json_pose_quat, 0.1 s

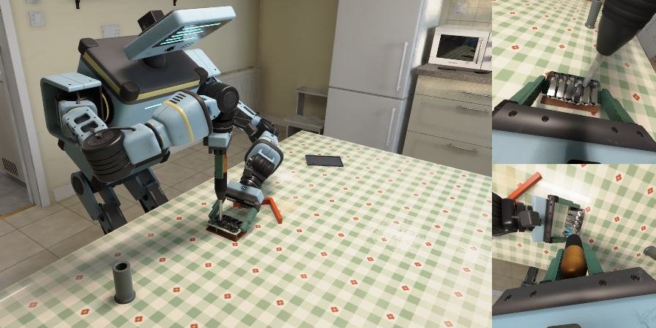R 482 -96 957, -1 0 -100, 50 -87 -1, 34. L 498 -81 793, 5 -86 -51, -100 -5 0, 104. Base. Camera 1109 -866 1429, -52 74 -41, 81 59 3
{"right": {"position": [0.482, -0.096, 0.957], "rotation": [0.003, -0.966, -0.259, 0.003], "gripper": 0.034}, "left": {"position": [0.498, -0.081, 0.793], "rotation": [0.340, 0.630, -0.598, 0.362], "gripper": 0.104}, "base": [0.000, 0.000, 0.000]}

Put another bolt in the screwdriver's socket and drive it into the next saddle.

{"right": {"position": [0.480, -0.096, 0.958], "rotation": [0.001, -0.966, -0.259, -0.002], "gripper": 0.000}, "left": {"gripper": 0.099}}
